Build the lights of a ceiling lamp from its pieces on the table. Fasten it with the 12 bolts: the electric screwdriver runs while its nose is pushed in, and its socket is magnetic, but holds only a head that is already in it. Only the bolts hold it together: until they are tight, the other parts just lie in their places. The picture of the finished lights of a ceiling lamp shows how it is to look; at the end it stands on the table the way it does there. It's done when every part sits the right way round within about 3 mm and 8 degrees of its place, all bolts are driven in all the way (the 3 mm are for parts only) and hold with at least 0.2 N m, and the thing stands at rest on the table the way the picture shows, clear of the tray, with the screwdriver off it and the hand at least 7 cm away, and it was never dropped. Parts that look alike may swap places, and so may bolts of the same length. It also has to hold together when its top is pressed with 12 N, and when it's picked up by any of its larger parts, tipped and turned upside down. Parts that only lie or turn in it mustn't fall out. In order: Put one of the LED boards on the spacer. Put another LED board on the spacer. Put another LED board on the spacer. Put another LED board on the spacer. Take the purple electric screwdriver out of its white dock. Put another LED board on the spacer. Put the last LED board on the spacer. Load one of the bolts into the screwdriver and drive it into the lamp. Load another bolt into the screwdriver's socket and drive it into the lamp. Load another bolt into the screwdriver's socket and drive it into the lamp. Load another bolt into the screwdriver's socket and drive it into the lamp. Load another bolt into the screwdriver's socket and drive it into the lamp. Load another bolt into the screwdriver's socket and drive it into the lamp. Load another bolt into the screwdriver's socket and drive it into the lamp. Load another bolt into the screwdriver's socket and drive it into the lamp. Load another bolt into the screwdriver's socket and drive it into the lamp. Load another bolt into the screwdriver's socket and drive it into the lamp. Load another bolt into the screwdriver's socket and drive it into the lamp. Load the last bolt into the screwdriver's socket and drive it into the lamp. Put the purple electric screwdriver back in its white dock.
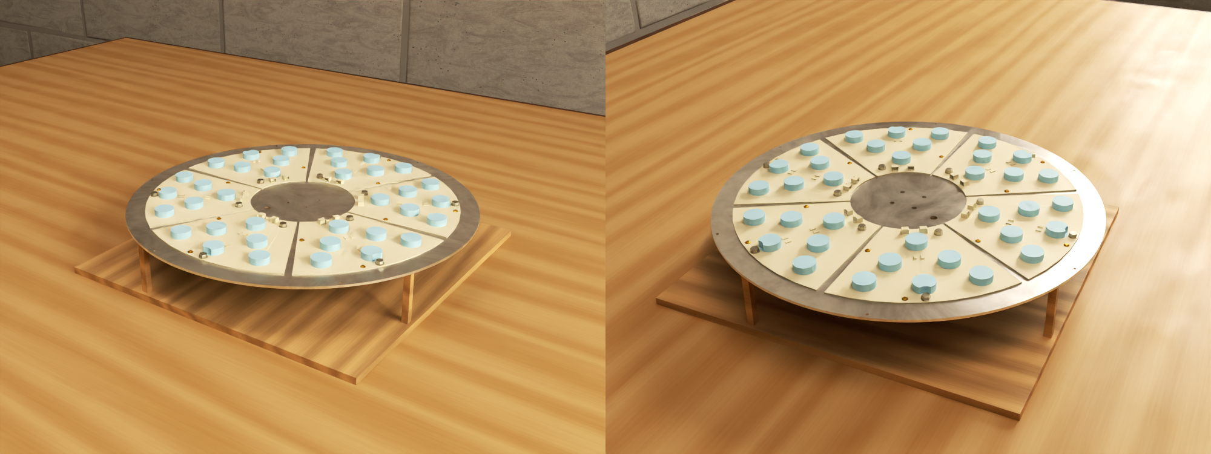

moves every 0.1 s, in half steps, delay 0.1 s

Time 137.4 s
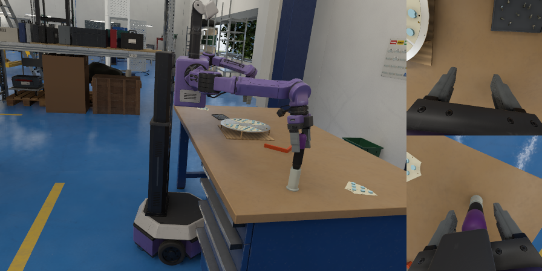C517 R599586518519596482429501430072e508534553 L582594778500600499480501598066e509525817

R500500500500500500460
R500500500500500500460
R500500500500500500463
hold
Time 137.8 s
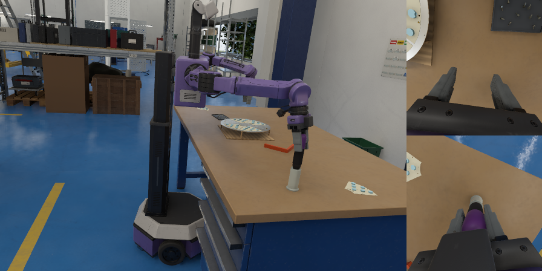C517 R599586518519596482429501430037e508534553 L582594778500600499480501598066e509525817

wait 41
R501498502
R503488501
R503472501
R503448501
R501420502
R497392504
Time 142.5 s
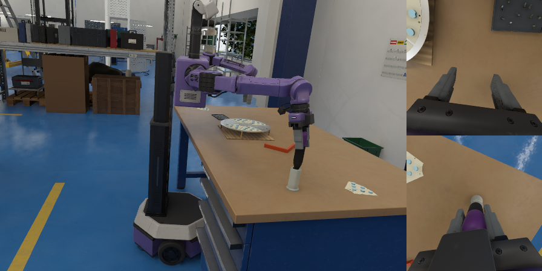C517 R600582518519597482429501430037e508534554 L582594778500600499480501598066e509525817

R495374507
R493376526500494500500
R491390554500488500500
R486424592500478500500
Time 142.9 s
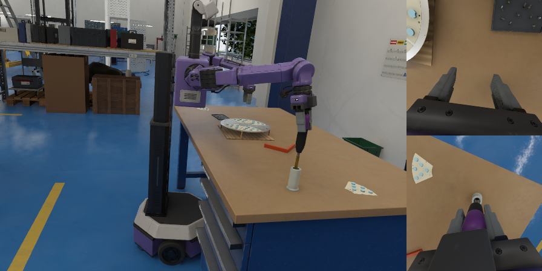C517 R599563521519597483430501429037e509529554 L582594778500600499480501598066e509525817

R485454626500472500500
R482482648500466500500
R481496657500464500500
R480502660500462500500
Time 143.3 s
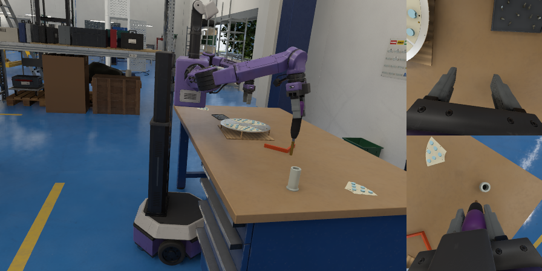C517 R597558538522596485440501420037e506532553 L582594778500600499480501598066e509525817

R479500663500462500500
R480500665501462502500
R481500666501462502500
R481502666501462502500
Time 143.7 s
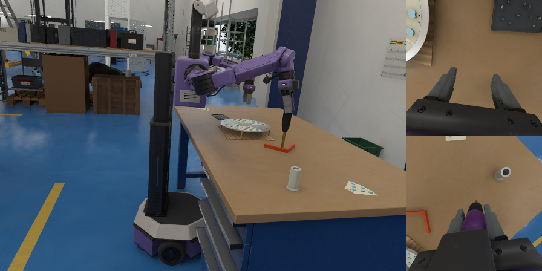C517 R594559561524596489456501410037e503535552 L582594778500600499480501598066e509525817

R480502665500462500500
R479502658500464500500
R481500646500468500500
R485500617501474502500
